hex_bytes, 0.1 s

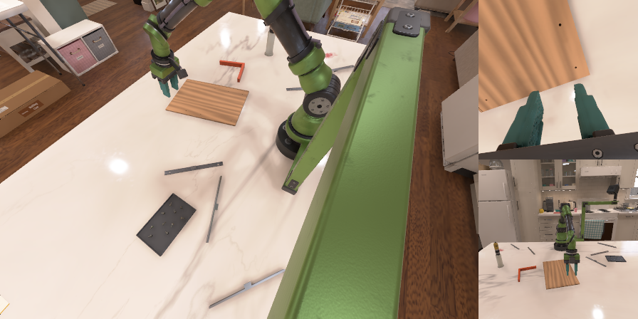R -274 453 584, -18 98 10, -47 0 -88, 40. Camera 530, 0 87 50, 100 0 0

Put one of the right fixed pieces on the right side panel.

8C18B579680C83A8C5930
